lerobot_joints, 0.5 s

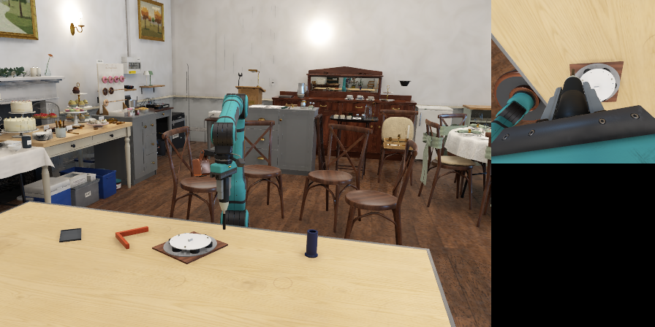R joints 13 -2 102 0 80 117, 619 -131 206, 0 1 -100, 77 -64 0, 38. Base. Camera 2099 -322 671, -96 17 -23, 18 98 2
{"j1.pos": 13.3, "j2.pos": -2.4, "j3.pos": 101.8, "j4.pos": 0.3, "j5.pos": 80.3, "j6.pos": 116.5, "grip.pos": 34, "forward.pos": 0.0, "left.pos": 0.0, "turn_left.pos": 0.0}

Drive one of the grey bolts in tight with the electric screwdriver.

{"j1.pos": 20.2, "j2.pos": -2.6, "j3.pos": 103.9, "j4.pos": -0.2, "j5.pos": 78.5, "j6.pos": 109.8, "grip.pos": 25, "forward.pos": 0.0, "left.pos": 0.0, "turn_left.pos": 0.0}
